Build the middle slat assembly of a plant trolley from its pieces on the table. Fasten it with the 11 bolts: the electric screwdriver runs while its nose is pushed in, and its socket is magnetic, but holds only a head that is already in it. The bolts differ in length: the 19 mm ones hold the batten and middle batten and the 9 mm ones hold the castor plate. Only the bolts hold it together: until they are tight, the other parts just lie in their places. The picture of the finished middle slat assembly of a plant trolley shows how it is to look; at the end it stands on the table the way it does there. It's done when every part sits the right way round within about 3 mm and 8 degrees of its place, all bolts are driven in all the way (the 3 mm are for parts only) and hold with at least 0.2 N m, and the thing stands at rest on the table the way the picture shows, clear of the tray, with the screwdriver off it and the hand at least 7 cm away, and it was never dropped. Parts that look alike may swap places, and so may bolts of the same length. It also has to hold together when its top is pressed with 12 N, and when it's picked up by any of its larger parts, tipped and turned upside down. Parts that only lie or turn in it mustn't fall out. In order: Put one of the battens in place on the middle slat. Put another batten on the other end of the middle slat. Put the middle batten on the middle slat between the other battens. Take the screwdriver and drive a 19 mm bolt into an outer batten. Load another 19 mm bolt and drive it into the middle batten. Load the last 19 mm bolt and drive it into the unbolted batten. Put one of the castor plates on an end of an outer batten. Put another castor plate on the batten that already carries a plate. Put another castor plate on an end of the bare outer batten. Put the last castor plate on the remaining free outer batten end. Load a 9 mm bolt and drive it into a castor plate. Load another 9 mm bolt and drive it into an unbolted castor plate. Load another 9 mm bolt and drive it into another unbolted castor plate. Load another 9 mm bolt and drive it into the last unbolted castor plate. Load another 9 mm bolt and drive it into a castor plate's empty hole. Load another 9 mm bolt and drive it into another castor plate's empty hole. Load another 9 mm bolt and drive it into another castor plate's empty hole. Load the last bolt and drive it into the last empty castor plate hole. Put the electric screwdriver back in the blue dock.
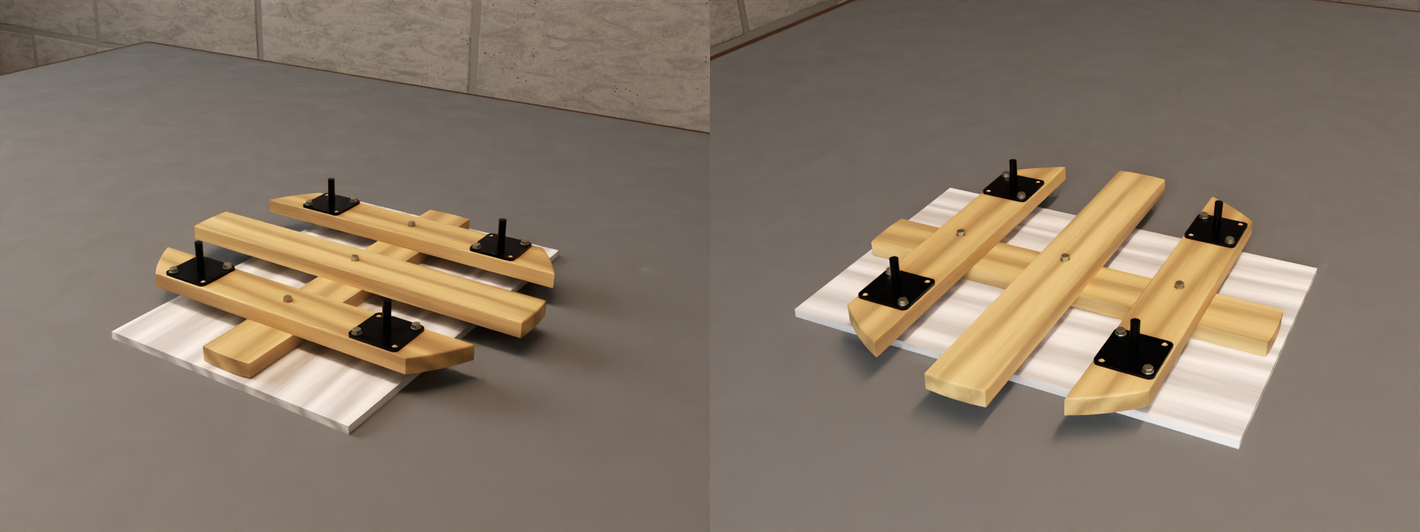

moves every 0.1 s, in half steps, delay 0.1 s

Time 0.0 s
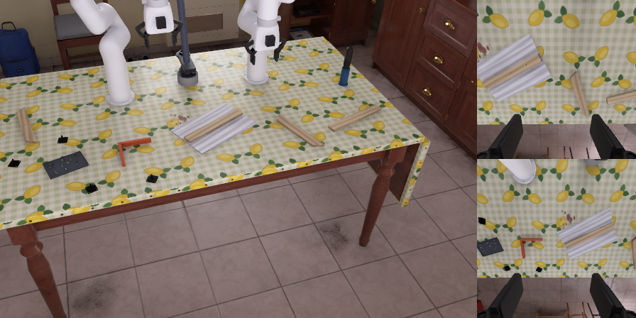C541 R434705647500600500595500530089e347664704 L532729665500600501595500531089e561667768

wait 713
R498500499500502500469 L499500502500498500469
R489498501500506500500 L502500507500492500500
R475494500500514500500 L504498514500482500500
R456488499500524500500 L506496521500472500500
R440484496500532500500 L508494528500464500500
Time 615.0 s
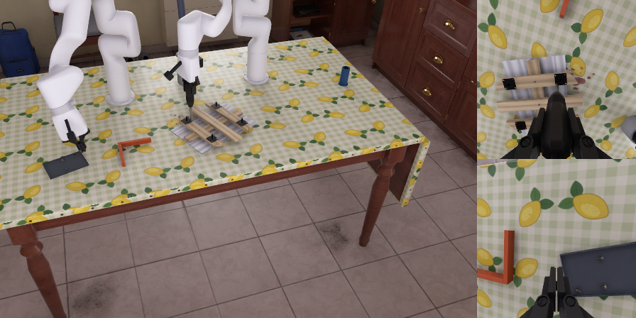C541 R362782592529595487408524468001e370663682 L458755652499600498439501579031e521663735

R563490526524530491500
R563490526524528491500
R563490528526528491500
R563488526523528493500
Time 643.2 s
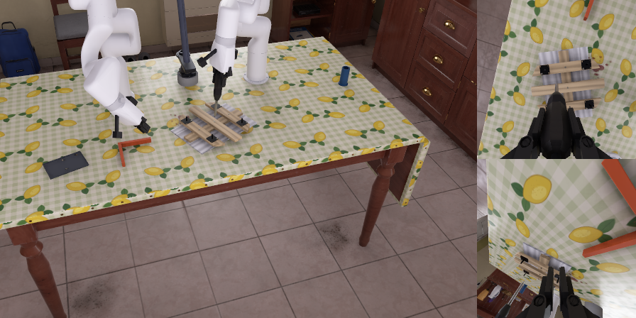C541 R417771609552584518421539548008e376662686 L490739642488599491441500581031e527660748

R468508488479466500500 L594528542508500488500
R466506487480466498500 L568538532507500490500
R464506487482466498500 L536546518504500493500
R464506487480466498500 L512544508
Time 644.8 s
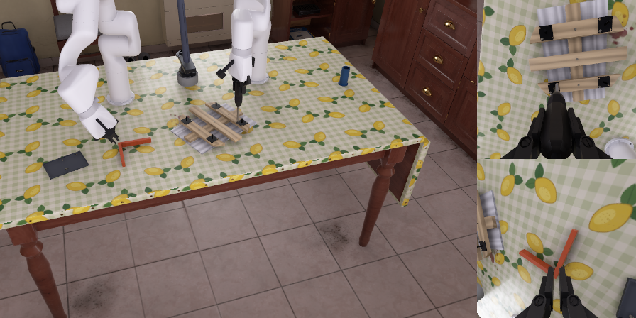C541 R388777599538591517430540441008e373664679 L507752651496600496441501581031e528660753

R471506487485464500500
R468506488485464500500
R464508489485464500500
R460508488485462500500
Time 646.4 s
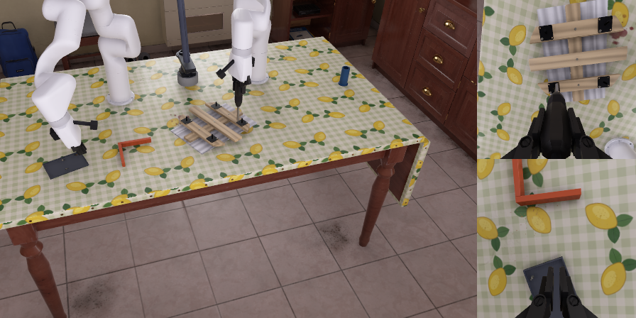C541 R359783588522596516525510404008e367669669 L507752651496600496441501581031e528660753

R467506485492462500500
R465508485491462501500
R467516485492462500500
R468524488492466500500
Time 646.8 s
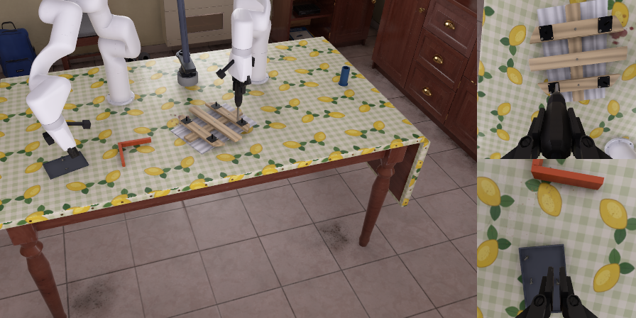C541 R353784585519597515550504414008e365671666 L507752651496600496441501581031e528660753

R469536490494470500500
R483538495496480501500
R492532498
R496520499
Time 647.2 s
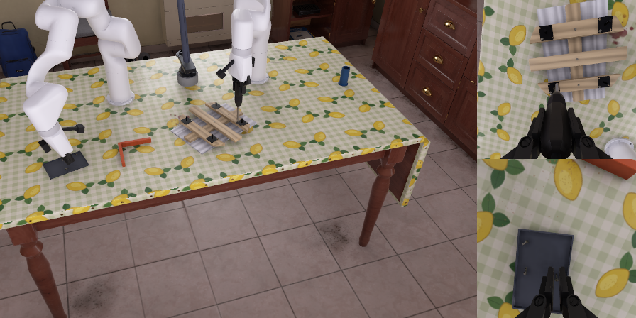C541 R348791583516598515565501424008e363674662 L507752651496600496441501581031e528660753

R499514502500500500500
hold
R502502501
hold
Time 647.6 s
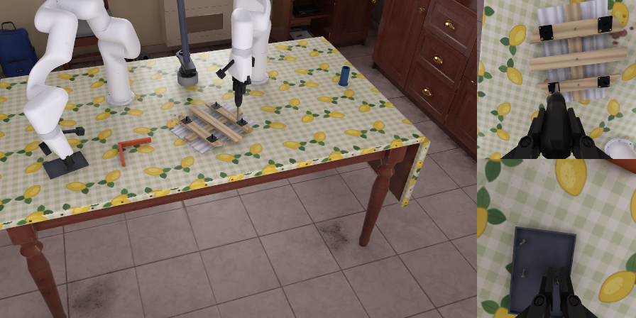C541 R347794584516598515565501424008e362675660 L507752651496600496441501581031e528660753

hold
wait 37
R500502500500498500500 L497498501
R500504500497492501500 L497500503
R500508500497490501500 L496500505
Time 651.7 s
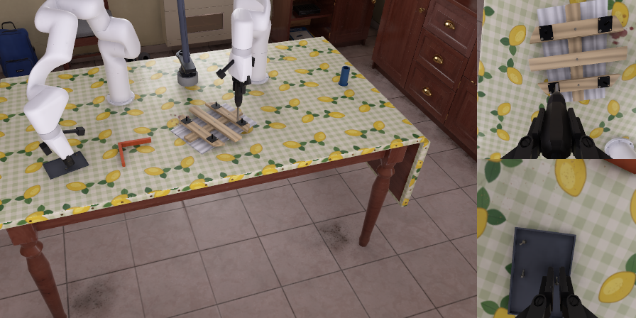C541 R347794584516598515566501425008e362675661 L507752651496600496441501581031e528660753

R500508500500490500500
R497510501500492500500
R498508499
R498506499 L500500500
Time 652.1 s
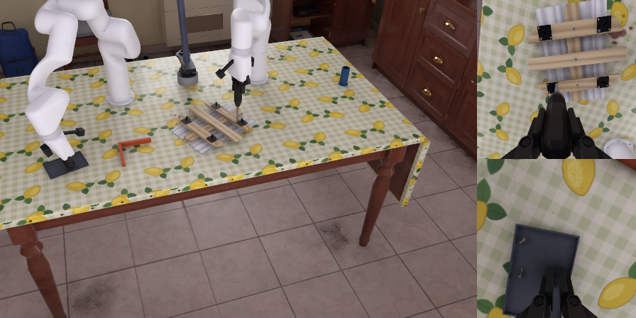C541 R347795584515598515571500429008e362676660 L507752651496600496441501581031e528660754

R500504500 L500502500
R500504500 L500504500
R500506500 L501502498
hold
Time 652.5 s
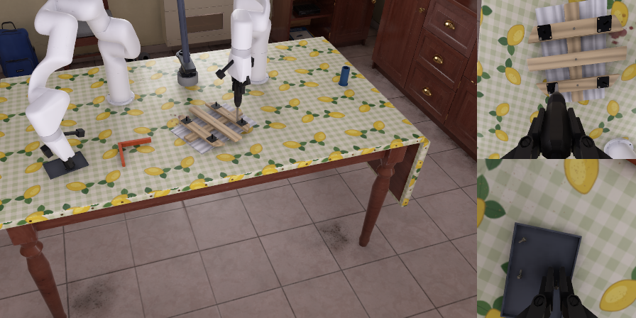C541 R347796583514598515571500430008e362676659 L507753651496600496441501581031e528660753

L501502498
R500504500500500500495
L500500500
hold
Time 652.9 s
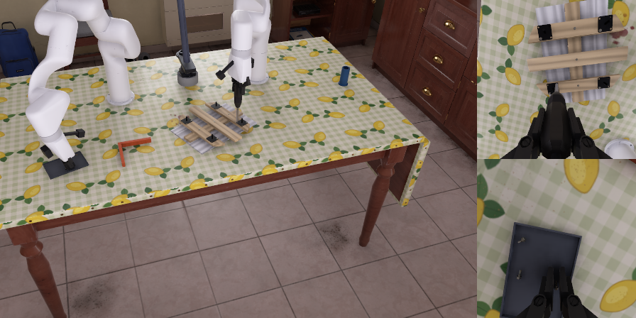C541 R347796583514598515571500430007e362676659 L507754651496600496441501581031e528660753

hold
hold
hold
hold
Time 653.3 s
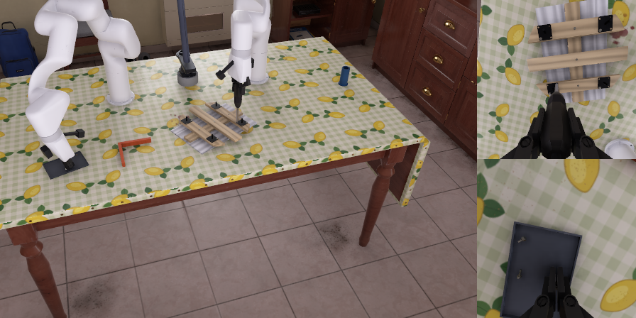C541 R347797583514598514571500430002e362676659 L507754651496600496441501581031e528660753

hold
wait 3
Re480502504
hold
hold
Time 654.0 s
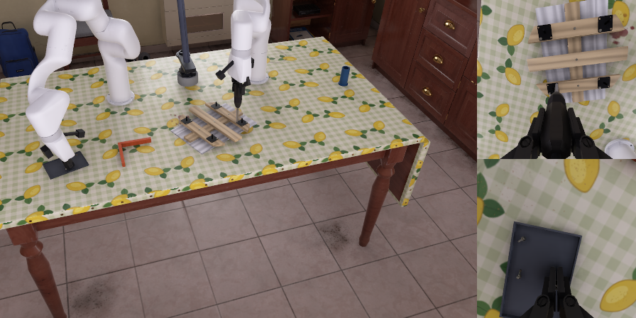C541 R347797583514598514571500430001e361676660 L507754651496600496441501581031e528660753

hold
hold
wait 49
R501500503 L500500500
R501490503 L500502500
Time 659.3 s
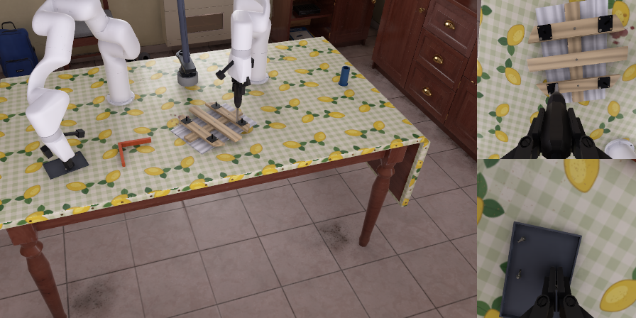C541 R347797583514598514571500430001e359676660 L507754651496600496441501581031e528660753

R503474503 L499506502
R508452502503510499500 L499508502
R517444507504520499500 L499508502
R526456512508528500500 L499510502
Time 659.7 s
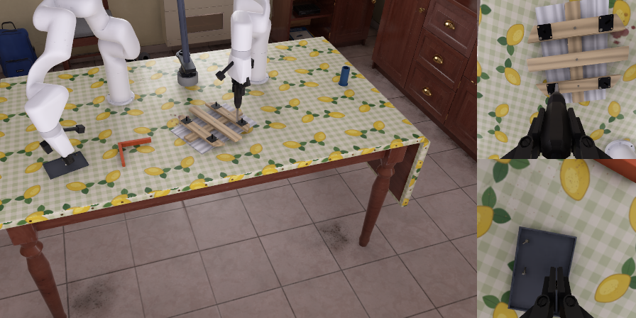C541 R348790584515598515568501426001e360674662 L507754651497600496441501581031e528660753

R531472514510534501500 L499510502
R533486516513538500500
R534488513510538501500
R533492515510536501500 L499510502
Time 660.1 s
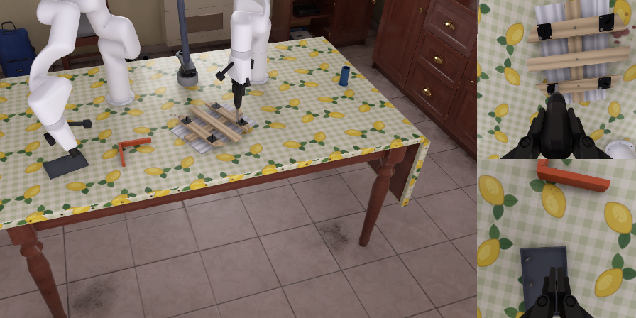C541 R355784587519597517545507411001e364671667 L507755651497600496441501581031e528660753

R535494515513536500500
R533492515512538502500
R533494515512538502500
R535494515512536502500
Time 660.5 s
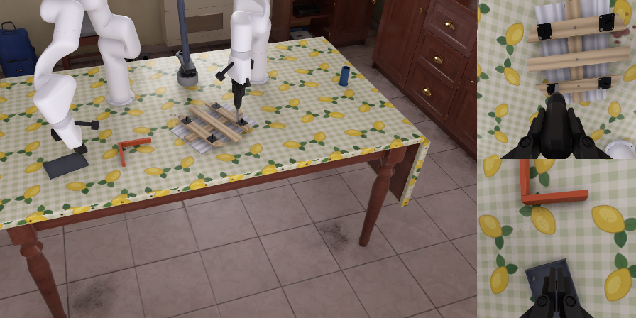C541 R362783590522595519523514404001e365670668 L507755651497600497441501581031e528660752

R533496516512536502500
R533496515514536502500
R533494515514536502500 L501510503
R531492514514536502500
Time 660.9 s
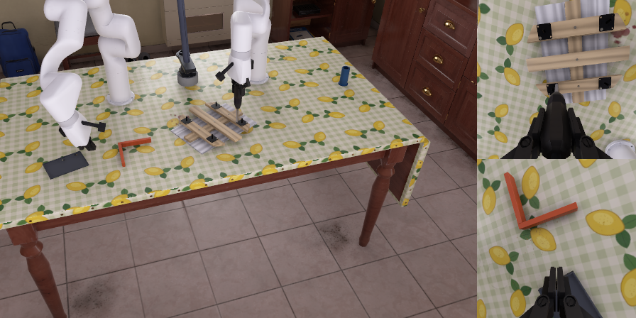C541 R369782594527594522494524403001e368668670 L507755651497600497441501581031e528660752

R533494515514536502500
R535496515516534503500 L499510502
R533494515516534503500
R533494515516534503500
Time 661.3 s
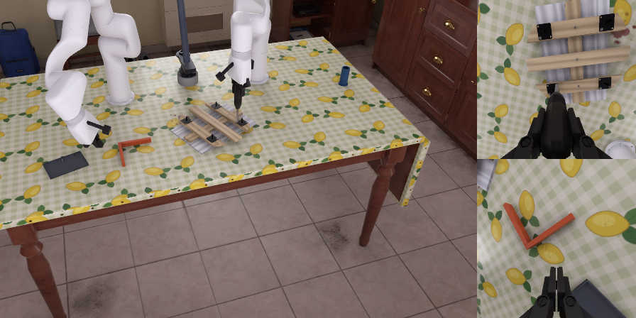C541 R375781596530592524473533410001e369668671 L507755651497600497441501581031e528660752

R533494515516534503500
R534494517516536503500 L499510502
R533492515515536505500
R535494515517536505500 L499510502
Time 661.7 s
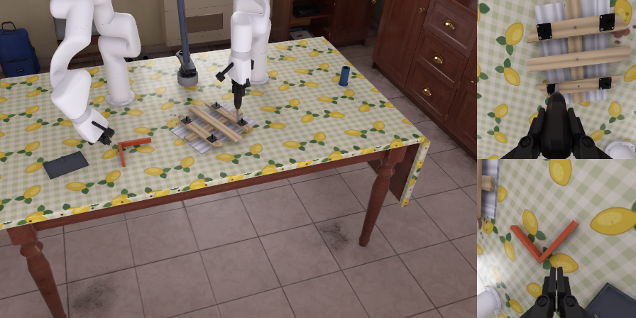C541 R383779600535590526448542426001e371666673 L507755651497600497441501581031e528660752

R533496515518534503500
R531494514516532503500
R533494515518532503500
R533494515517534505500
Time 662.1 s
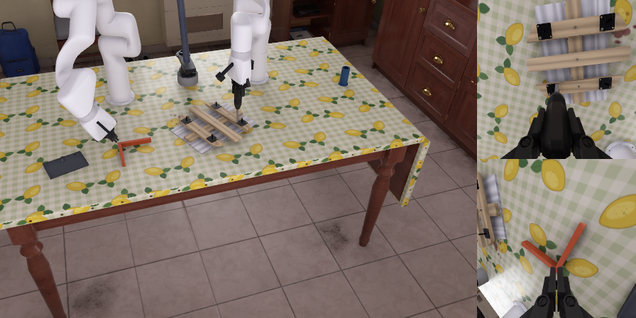C541 R389778603538588528433547443001e372666674 L507755651497600496441501581031e528660752

R533496516519534506500 L499510502
R535494515519534506500
R533492515520532504500
R533494515519532506500 L499510502
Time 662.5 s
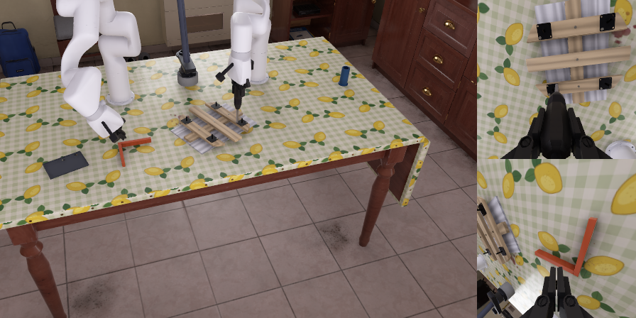C541 R396777606542586530420550468001e373665676 L507756651497600496441501581031e528660752

R533494515519532506500
R535494515521532507500
R533494515521532507500
R533494515521532507500 L501510503
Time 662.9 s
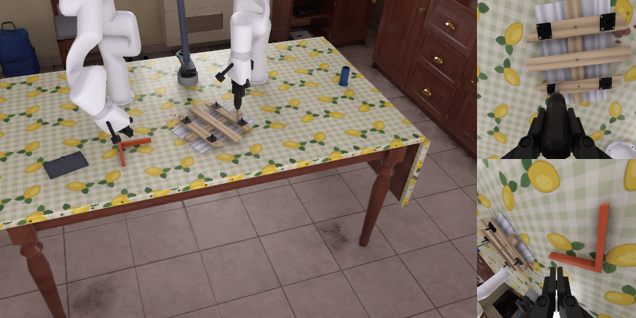C541 R404775609545583533413549498001e374665677 L507756651497600497441501581031e528660752

R533494516521532507500
R531494514521532507500 L499510502500502500500
R535494515522530505500
R533494515521530507500
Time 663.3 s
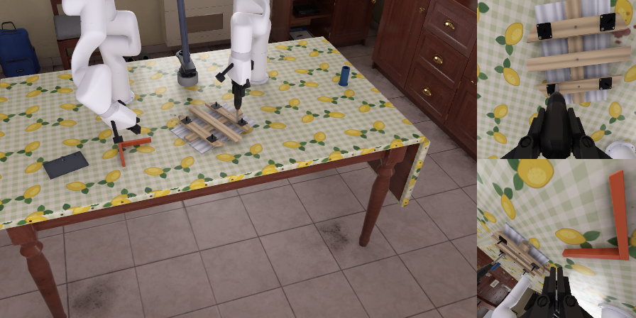C541 R410774612549580534413543522001e375664678 L507756651497600497441501581031e528660752

R533494515523530507500
R533494515523530507500
R533496515523530507500 L501512503
R535492515523530507500
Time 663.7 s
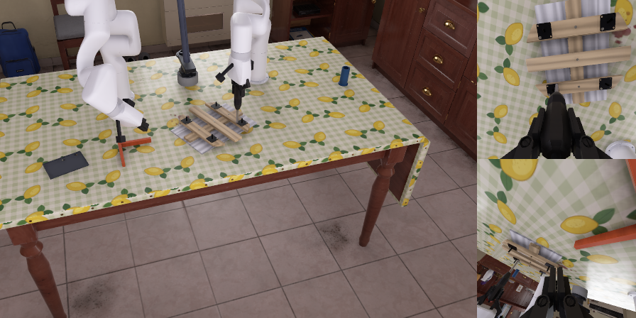C541 R418773615553577536419532550001e376664679 L507756651497600497441501581031e528660752

R535494515525530508500
R533494516525530508500
R533494516525528508500
R533494515524528510500
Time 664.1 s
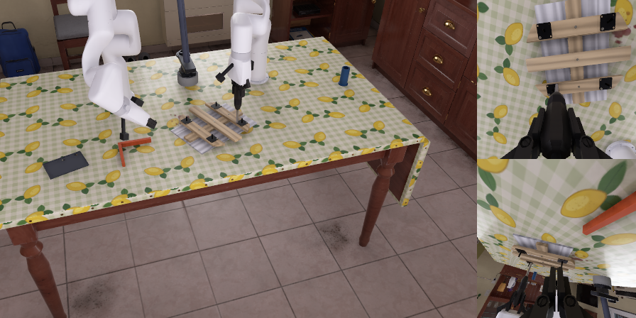C541 R425772618556574538431517570001e377664680 L507756651497600497441501581031e528660752

R537494516524528510500
R540494521521522507500
R539496523517518505500
R532498518510510503500
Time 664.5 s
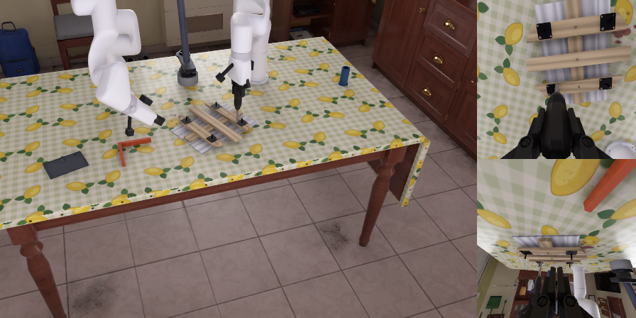C541 R432771622558571539442503581001e378664681 L507756651497600497441501581031e528660752

R525498514
R514500509500502500500
hold
R501500503
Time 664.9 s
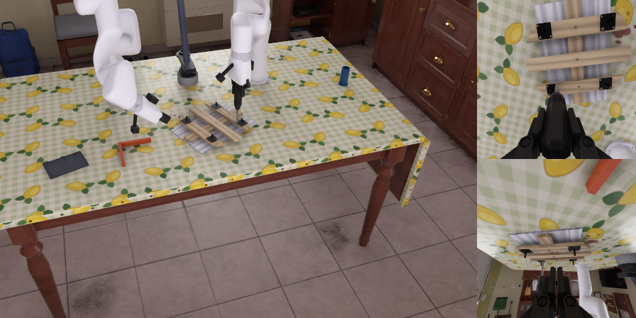C541 R436771624559571539445500583001e379663683 L507756651497600497441501581031e528660752

hold
R500500500
hold
hold
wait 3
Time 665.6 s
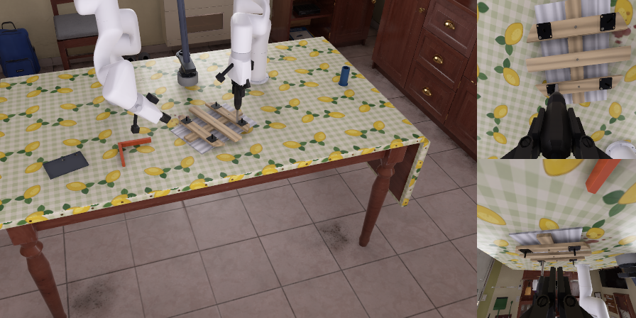C541 R437770624559571539445500583001e379663683 L507756651497600497441501581031e528660752

hold
hold
hold
hold
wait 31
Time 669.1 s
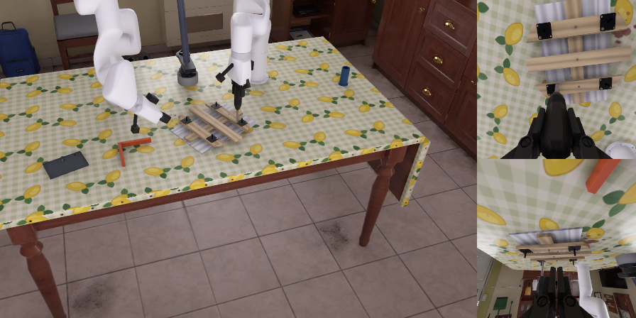C541 R436770624559571539445500583001e379663683 L507756651497600497441501581031e528660752

hold
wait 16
L502510507
L508506515495500503500
L515506526492500506500
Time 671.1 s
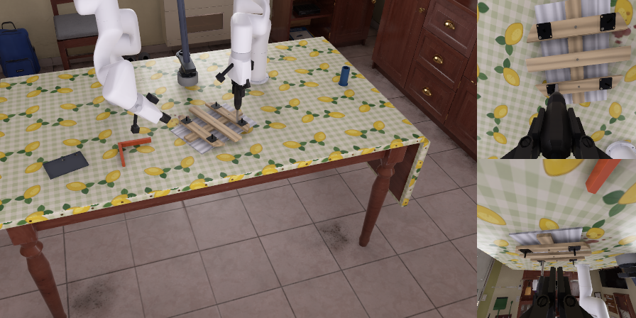C541 R437770624559571539445500583001e379663683 L507756651497600496441501581031e528660752

L521506534487500508500
R500500500 L522510536484500510500
L522512538482500511500
L522514536484500512500
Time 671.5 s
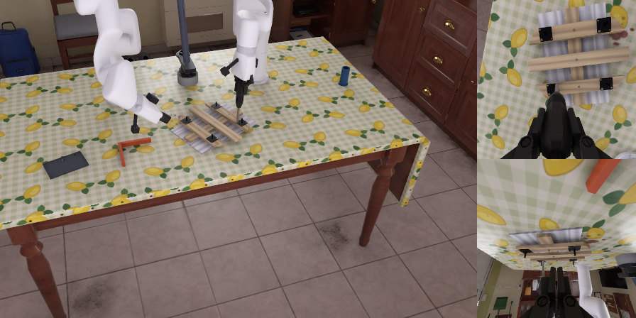C541 R437770624559571539445500583001e379663683 L510756657487597482441507580031e530661768

L519514533484500512500
L516512528486500510500
L512510523487500508500
L506502514492500506500
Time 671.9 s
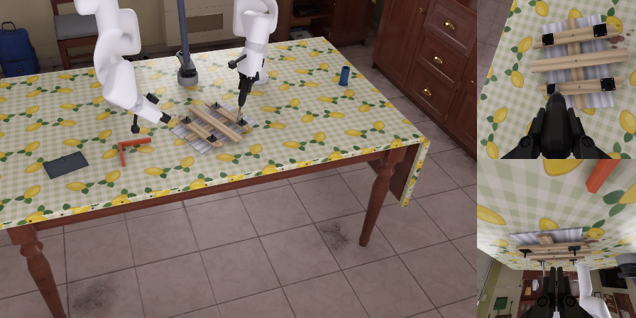C541 R437770624559571539445500583001e379663683 L514757662478592468440513579031e532663778

L503486505
L496466499
L483440486
L465428477502500501500
